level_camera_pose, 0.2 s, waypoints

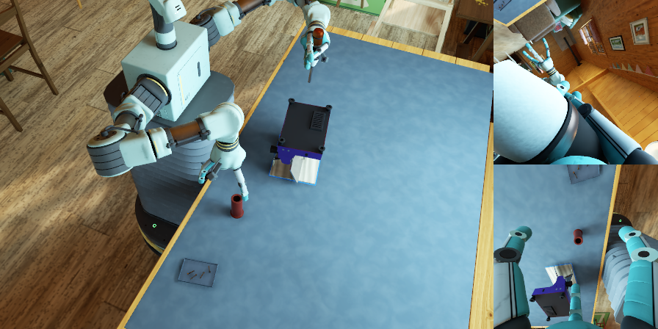R -42 970 707, 0 100 0, -57 0 82, 142, tips 0 -80 147, 68 39 147, -69 40 147. L 215 828 1059, -17 -1 -99, 99 0 -17, 17, tips 0 -19 141, 13 -13 156, -11 -6 153. Base. Camera 2034, 1 79 61, 100 -1 0
R489742427500600500443500582142t500500500i500500500m500500500 L554707515483499401599500483017t500500500i500500500m500500500 B500500500

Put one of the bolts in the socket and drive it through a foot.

R485752420500600500443500582120t500510503i488493504m512493504 L554707515483500401599500483033t500471473i496517497m499514497
